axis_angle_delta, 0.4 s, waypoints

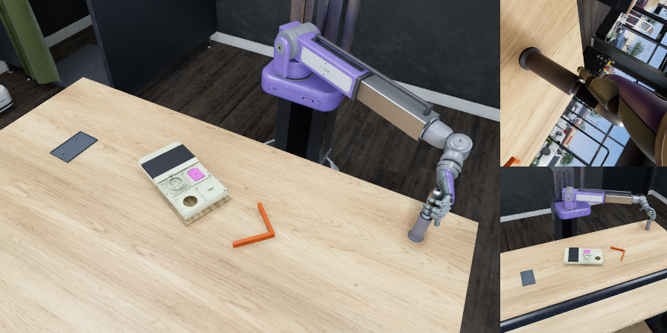R 548 625 138, 71 -63 -31, 62 77 -15, 0, tips 64 96 80, 22 63 102, 5 62 106, -12 57 101, -29 52 88. Base. Camera 1410 559 1021, -61 -35 -71, -50 87 1

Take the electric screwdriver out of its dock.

position: 0.1 -0.1 0.0; rotation: -0.85 -0.53 0.04 0.1; thumb: 0.0 0.0 0.0; index: 0.0 0.4 0.3; middle: 0.0 -2.2 -2.0; ring: 0.1 -1.9 -1.9; little: 0.1 -0.5 -0.4
base: 0.0 0.0 0.0
